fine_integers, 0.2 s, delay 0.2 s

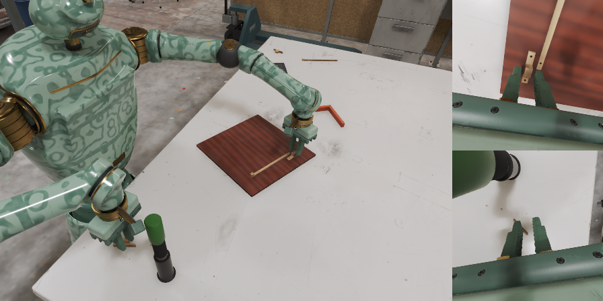R 426 -268 122, 1 0 -100, 0 -100 0, 18. L 676 317 40, 0 0 -100, -90 43 0, 22. Base. Camera 821 -532 792, -32 66 -68, 90 44 0
42580,-26844,12179,31384,-13,108,1784,67591,31655,3994,16784,-26520,28,2172,0,0,0

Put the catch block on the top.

42577,-26855,12166,31385,-15,107,1784,67570,31583,8545,16791,-26516,28,2172,-3,1,0
